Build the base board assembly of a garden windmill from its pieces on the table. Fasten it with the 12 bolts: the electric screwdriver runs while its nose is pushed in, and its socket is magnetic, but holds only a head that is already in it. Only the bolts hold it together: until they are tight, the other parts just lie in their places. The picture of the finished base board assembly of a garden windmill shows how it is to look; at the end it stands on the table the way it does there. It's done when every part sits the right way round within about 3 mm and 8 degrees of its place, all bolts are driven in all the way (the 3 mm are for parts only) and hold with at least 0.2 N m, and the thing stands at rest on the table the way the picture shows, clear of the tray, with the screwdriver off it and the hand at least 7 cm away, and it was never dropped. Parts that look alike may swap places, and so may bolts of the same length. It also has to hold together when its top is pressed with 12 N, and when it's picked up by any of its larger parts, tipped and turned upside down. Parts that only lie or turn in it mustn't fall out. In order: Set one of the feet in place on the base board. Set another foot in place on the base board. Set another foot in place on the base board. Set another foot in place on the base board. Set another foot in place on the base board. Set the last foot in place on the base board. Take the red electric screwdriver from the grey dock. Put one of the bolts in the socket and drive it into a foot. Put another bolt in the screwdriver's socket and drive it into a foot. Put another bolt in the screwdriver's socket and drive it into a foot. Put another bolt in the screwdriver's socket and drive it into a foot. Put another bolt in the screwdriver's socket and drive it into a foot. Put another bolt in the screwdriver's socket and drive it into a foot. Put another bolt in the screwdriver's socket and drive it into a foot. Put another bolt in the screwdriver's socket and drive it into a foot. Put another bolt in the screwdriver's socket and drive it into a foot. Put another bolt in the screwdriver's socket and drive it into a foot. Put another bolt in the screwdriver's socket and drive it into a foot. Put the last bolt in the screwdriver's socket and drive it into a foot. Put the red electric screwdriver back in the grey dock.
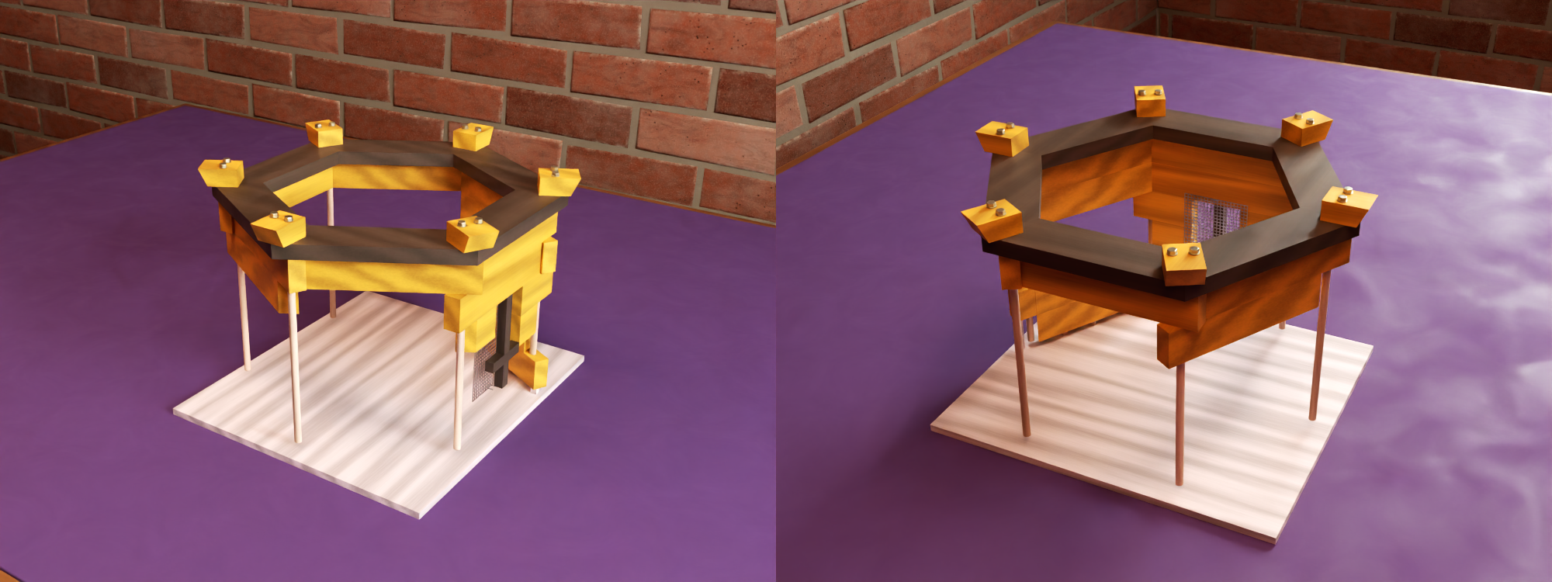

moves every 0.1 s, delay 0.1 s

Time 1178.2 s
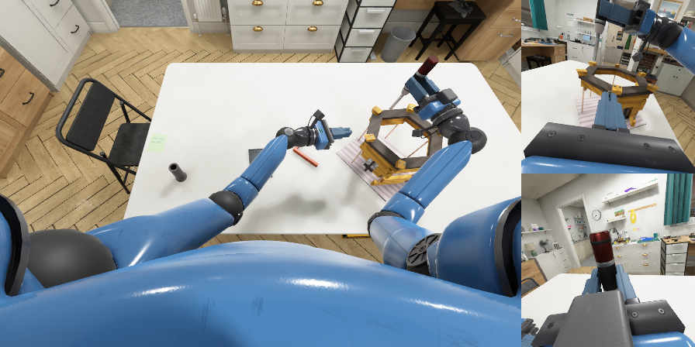C564 R609614385462493592593501538029e577642277 L573653365598510518518500402002e470636289 E500564

R453495475500482499500
R452495475499482499500
R454496477499482498500
R456497479499483498500
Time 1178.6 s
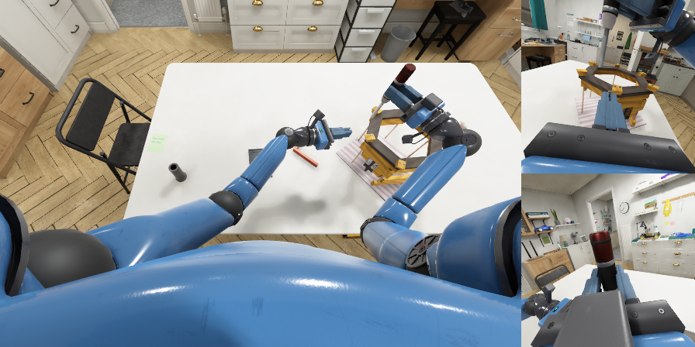C564 R588612374440495580580501560029e572644273 L573653365598510518518500402002e469636289 E500564

R465499483499486498500
R474502487499489499500
R485503492
R494503497500497500500
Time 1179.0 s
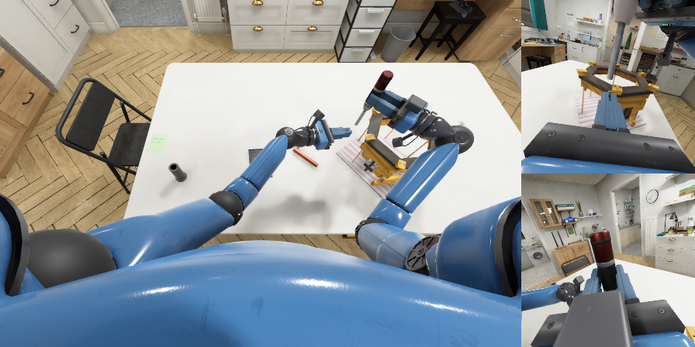C564 R573612367424498565565500576029e570645273 L573653365598510518518500402002e470636289 E500564

R498501499
hold
hold
hold
hold
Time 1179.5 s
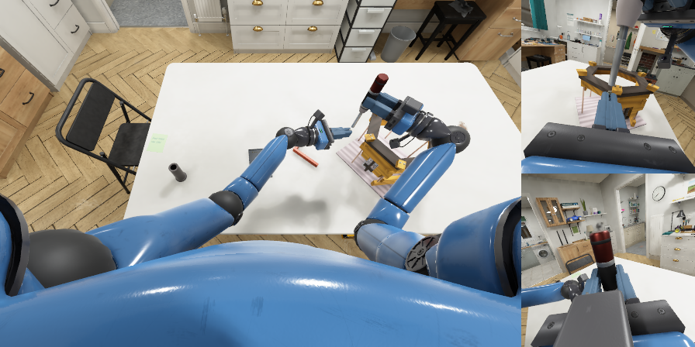C564 R571613366423498563563500577029e569645273 L573653365598510518518500402002e470636289 E500564

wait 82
L500496500
L499493500
L499493500
L500496499
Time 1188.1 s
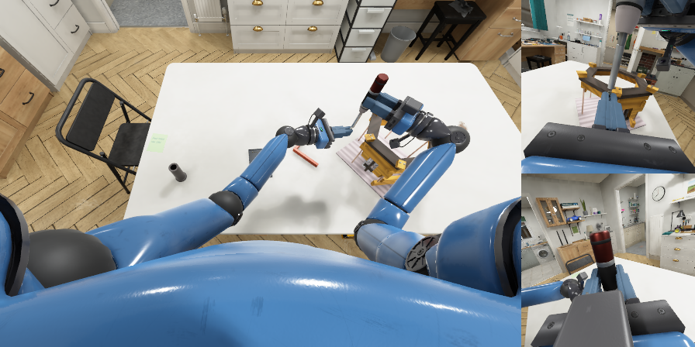C564 R571613366423498563563500577029e569645273 L573651365598510518518500402002e469636289 E500564

L500496499
L500497500
L500497500
L500496500
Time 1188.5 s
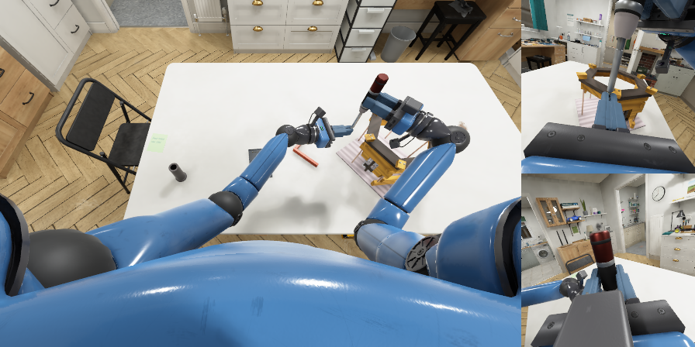C564 R571613366423498563563500577029e569645273 L573650365598510518518500402002e469636289 E500564

L500495500
L500494500
L500493500501500499500
hold
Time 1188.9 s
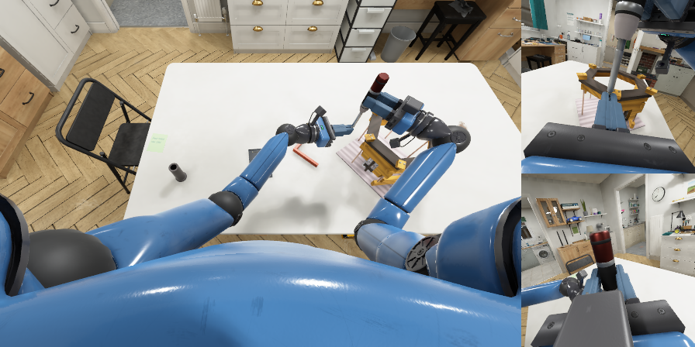C564 R571612366423498563563500577029e569645273 L573649365598511518518500402002e469636289 E500564

L501495500
L500495500
L500495499
hold
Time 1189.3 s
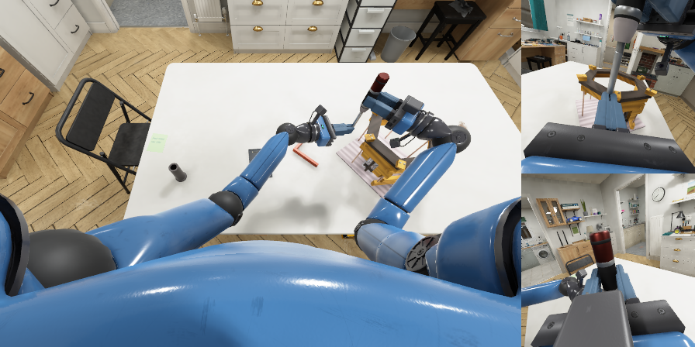C564 R571612366423497563563500577029e569645273 L573648365598510518518500402002e469636289 E500564

hold
hold
L500498499
L500500499
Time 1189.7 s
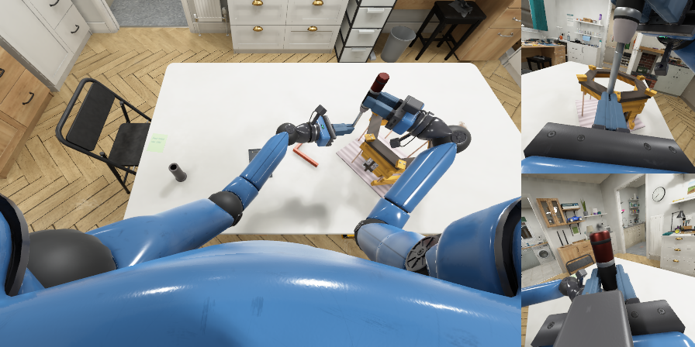C564 R571612366423498563563500578029e569645273 L573648365598510518518500402002e469636289 E500564

hold
L500500499
hold
hold
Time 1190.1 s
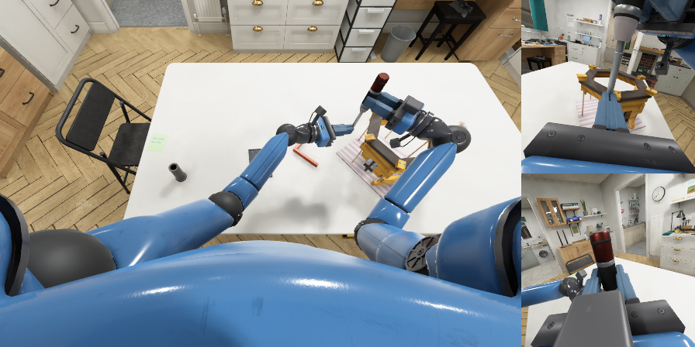C564 R571612366423498563563500577029e569645273 L573649365598510518519500402001e469636289 E500564

hold
hold
hold
hold
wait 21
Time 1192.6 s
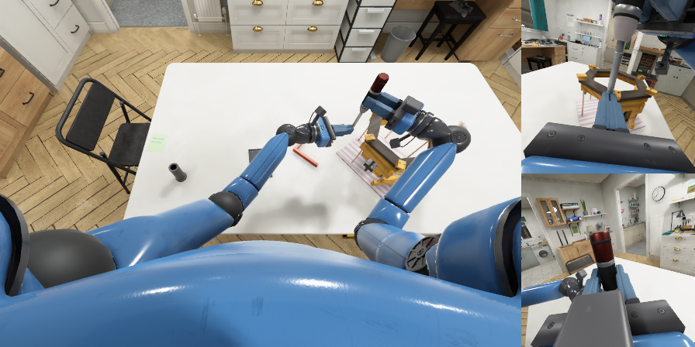C564 R571613366423498563563501577029e569645273 L573649365598510518519500402001e469636289 E500564

hold
hold
hold
L500499500500500499514
L500499500500500500508
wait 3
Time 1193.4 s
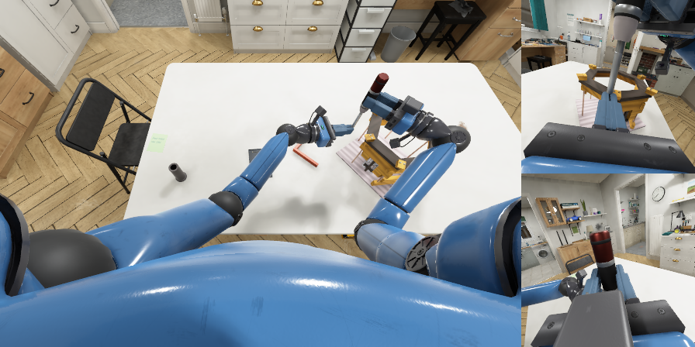C564 R571613366423498563563500577029e569645273 L573649365598510518519500402008e469636289 E500564

L500499499
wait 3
L499499499
L497498499
R502500501500501500500 L494498499
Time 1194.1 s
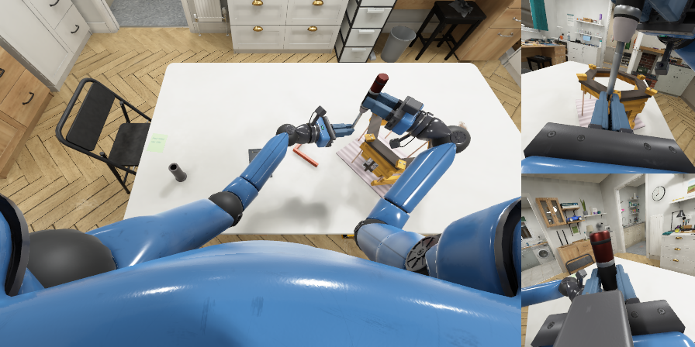C564 R571613366423498563563501577029e569645273 L573649365598510518519500402008e469636289 E500564

R505500505500503500500 L490498498
R512499511501506500500 L486499497503501500500
R520497516501510501500 L483503497506502503500
R529497523501513501500 L482505499512503506500
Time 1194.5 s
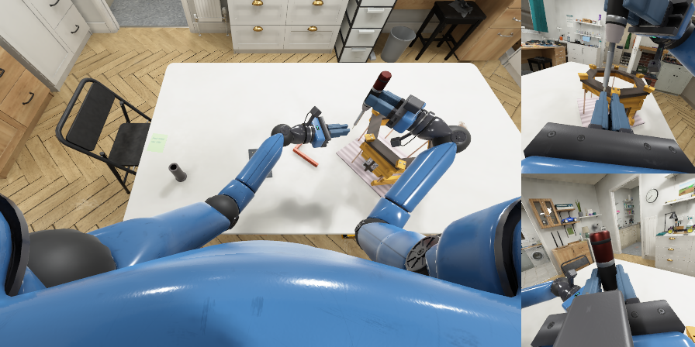C564 R575613370427498568568501573029e570645273 L568649364598510518518503402008e467638287 E500564

R536497528501515501500 L481508500518505509500
R539498530501516500500 L479511502524506511500
R540498531500517500500 L478512503527508513500
R538498530500516500500 L477513504528509514500
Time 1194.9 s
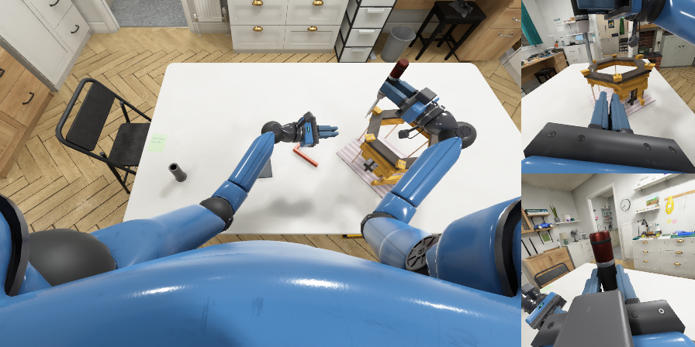C564 R590613382444496583583500556029e573643277 L559653365597520515508534406008e463640286 E500564

R536498528499515500500 L477513504529510515500
R529501524499513499500 L476514503528511515500
R521504518499509499500 L476514504527512515500
R513506511500505500500 L476514504527513515500
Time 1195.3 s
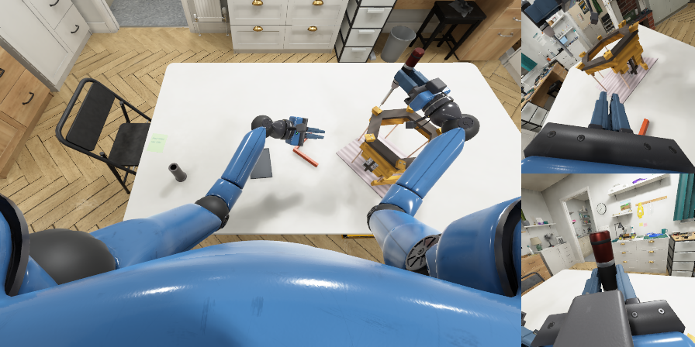C564 R604613393460498592592501540029e577640282 L550658366593533512486566426008e459640287 E500564

R506506504500503500500 L476515504527514515500
R501505500 L476515503525515515500
R499503499 L476514503525516515500
L475514503524518515500
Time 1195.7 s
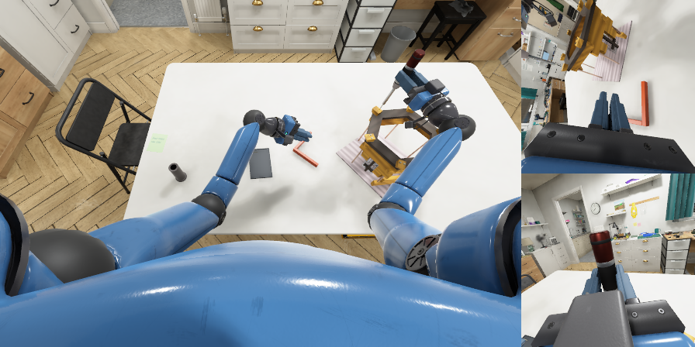C564 R607616396465498594594501535029e578639282 L538665368585551509453583469008e457640288 E500564

L475515504523518516500
L474514505523519516500
L474513505522520516500
L474513505520521516500
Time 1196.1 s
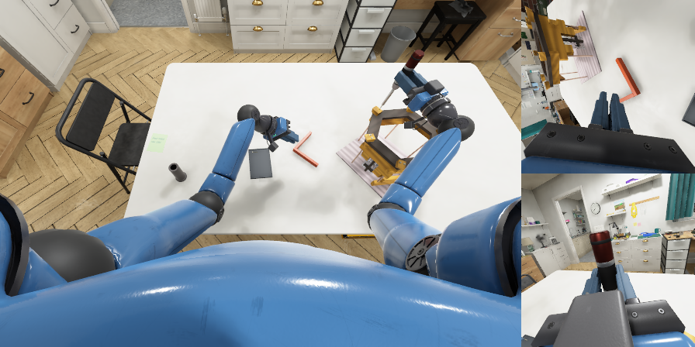C564 R607617396465498594594501535029e578639282 L528671370575565508434575509008e456639290 E500564

L474514504519522516500
L472515504518523517500
L471515505516524517500
L470515506515525517500
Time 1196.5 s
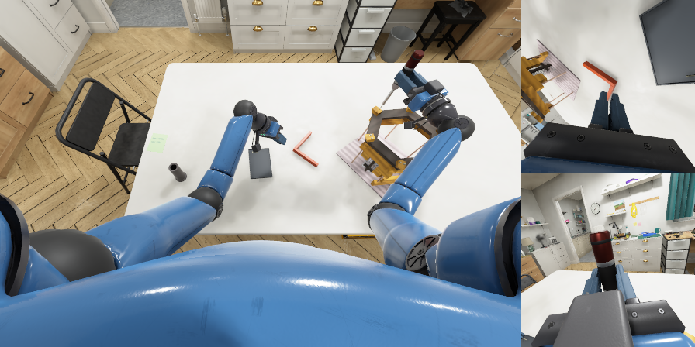C564 R607616396465498594594501535029e578639282 L515678372558582506430545555008e455638292 E500564

L470515506513526517500
L470515504511527517500
L470515504510528517500
L470515504508527516500
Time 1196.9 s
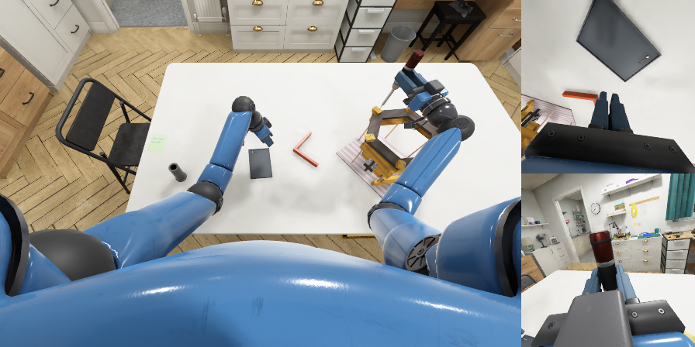C564 R607616396465498594594501535029e578639282 L502685374537593503452516586008e455636296 E500564

L471515503506526515500
L475514503504522513500
L481513503503517510500
L488512502501511507500
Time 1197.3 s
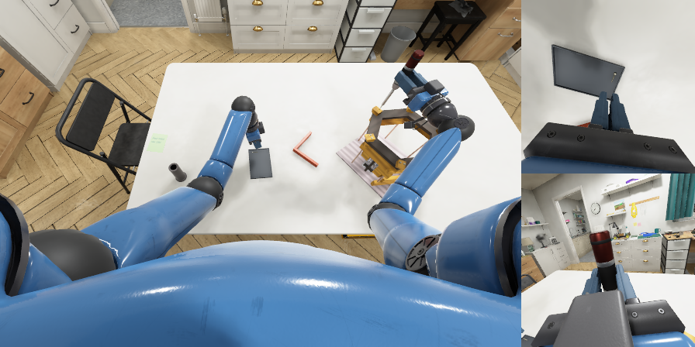C564 R607616396465498594594501535029e578639282 L490692376518598501484502599008e456634299 E500564

L494509500501505504500
L498505500
L500502500500500500500
hold
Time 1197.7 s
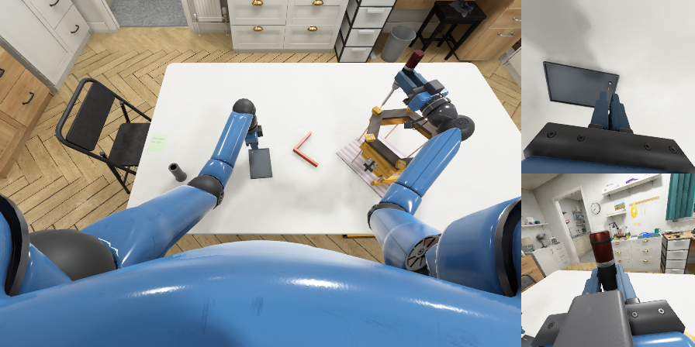C564 R607617396465498594594501535029e578639282 L488695377513599501491500600008e456633299 E500564

hold
L500499499
hold
hold
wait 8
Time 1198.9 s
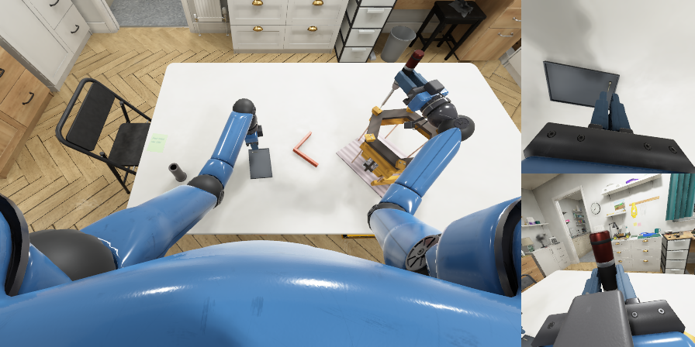C564 R607616396465498594594501535029e578639282 L488695377514599500491501600008e456633300 E500564

hold
hold
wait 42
L499501500
R500500500 L499505500
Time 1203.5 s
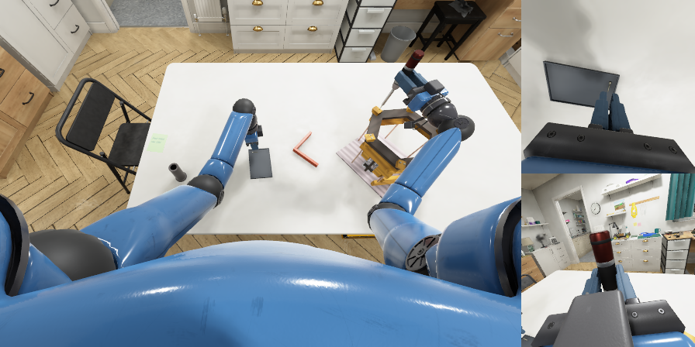C564 R607616396465498594594501535029e578639282 L488695377514599500491501600008e456633300 E500564

L499510500
L499514500
R499500499 L499514500
L500511500
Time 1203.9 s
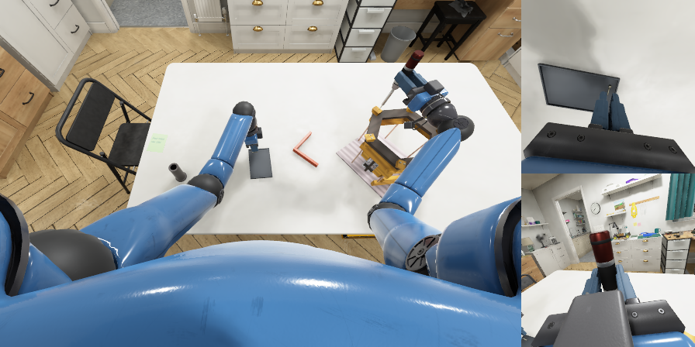C564 R607617396465498594594501535029e578639282 L487700377514599500491501600008e456633300 E500564

R500500499 L501507500
R500500500 L501504499
R500500500 L500503499
R500500499 L499503499
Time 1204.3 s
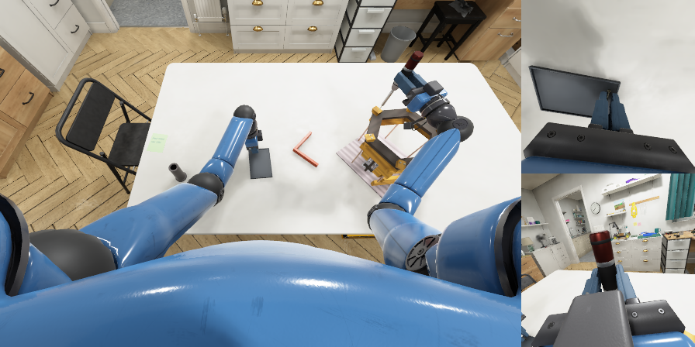C564 R607618396465498594594501535029e578639282 L488703377514599500491501600008e456632301 E500564

R500500499 L499502500
R499500499
L500500498
L500500497
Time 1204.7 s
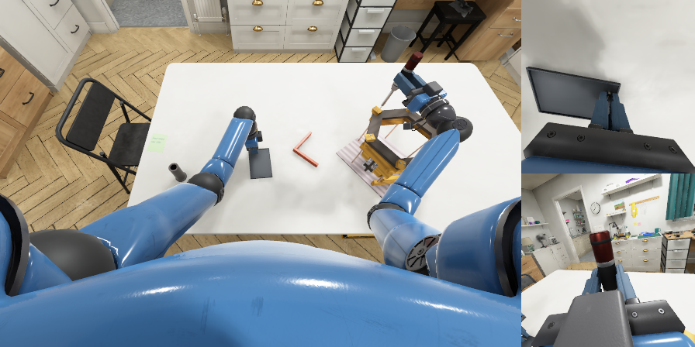C564 R607618396465498594594501535029e578639282 L487705377514599500491501600008e456632301 E500564

R500499499 L500500496
L500499497
L499499498
hold
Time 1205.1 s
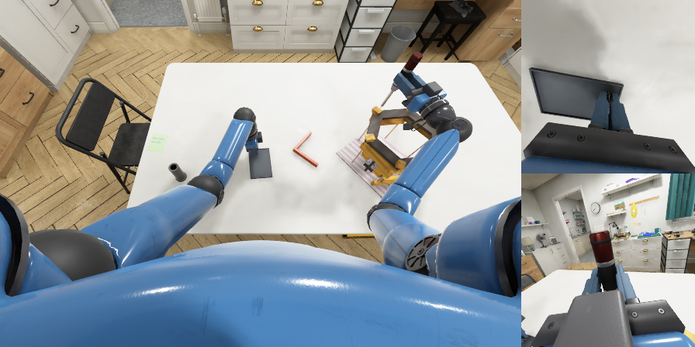C564 R607618396465498594594501535029e577639282 L488705376514599500491501600008e456633300 E500564

L500499500
L501499501
L502499501
L503500501
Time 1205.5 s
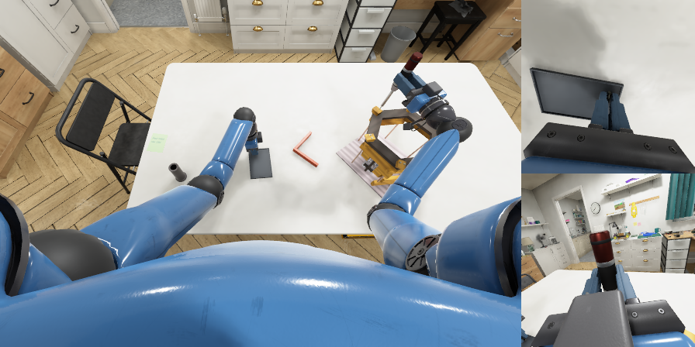C564 R607618396465498594594501535029e577639282 L488705376514599500491501600008e456633300 E500564

L503501500
L502501500
L501502500
hold
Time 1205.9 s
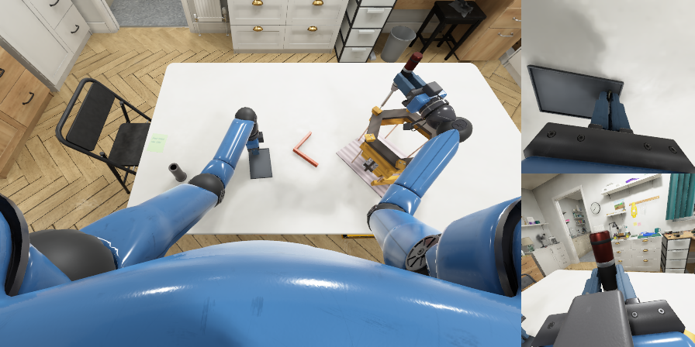C564 R607618396465498594594501535029e577639282 L489705376514599500491501600008e457633300 E500564

L499501499
hold
L500501499500500501500
L500500498500500502500
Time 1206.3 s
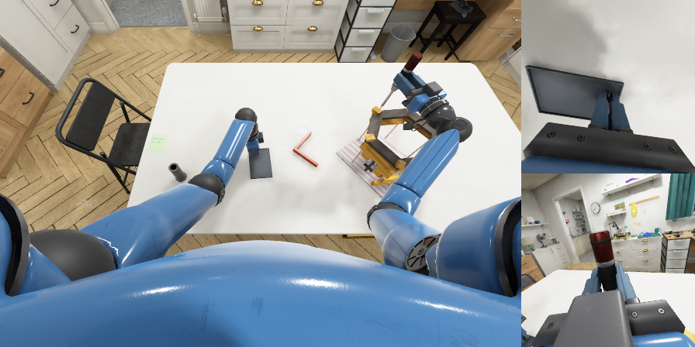C564 R607618396465498594594501535029e577639282 L489706376514599500491501600008e457632301 E500564

R500499500 L500500497500500502500
L499500497500500502500
hold
hold
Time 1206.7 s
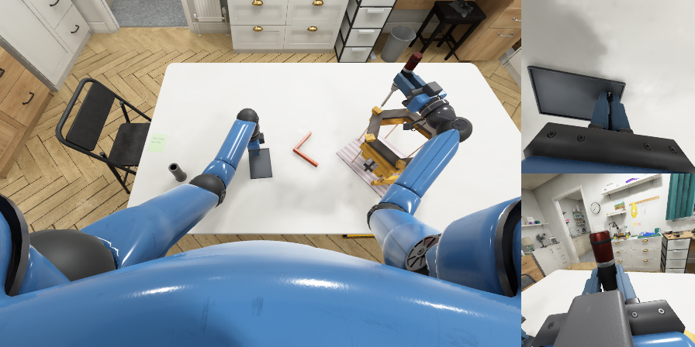C564 R607618396465498594594501535029e578639282 L489706375511599500491501600008e457633300 E500564

L499499501500500501500
L499499502
L500500502500500503500
L500500501499500506500
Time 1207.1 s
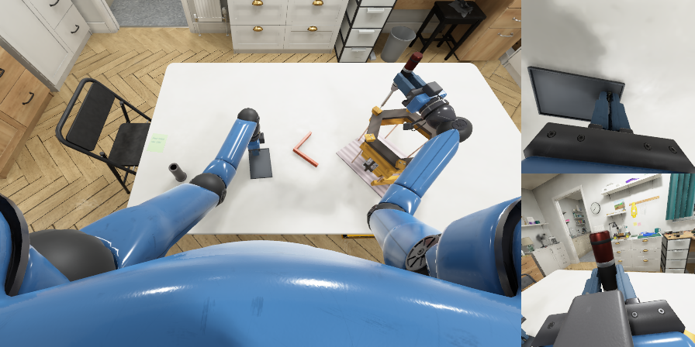C564 R607618396465498594594501535029e578639282 L489706375510600500491501600008e458632301 E500564

L500500501499500507500
L500500500500500505500
L500500499500500503500
L501500500
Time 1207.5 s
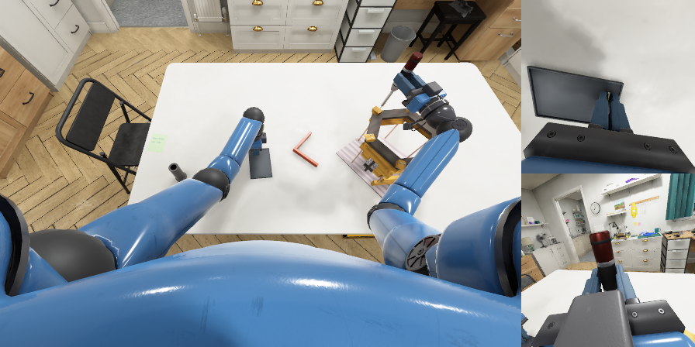C564 R607618396465498594594501535029e577639282 L488706376501600499491501600008e460630303 E500564

hold
hold
hold
hold
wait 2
